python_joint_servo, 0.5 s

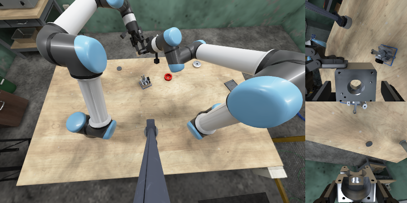R joints 28 0 119 163 78 3, 483 15 293, 49 50 -71, -56 81 19, 60. L joints 15 30 63 52 62 -47, 517 40 286, -68 -31 -67, 49 49 -72, 79. Camera -103 -4 839, 38 -2 -92, -6 -100 0
right.servo_j([0.488, 0.003, 2.085, 2.848, 1.357, 0.047])
right.gripper.move(0.060)
left.servo_j([0.264, 0.521, 1.102, 0.911, 1.078, -0.818])
left.gripper.move(0.079)

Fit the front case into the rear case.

right.servo_j([0.488, 0.002, 2.085, 2.849, 1.358, 0.048])
right.gripper.move(0.051)
left.servo_j([0.266, 0.512, 1.121, 0.927, 1.073, -0.816])
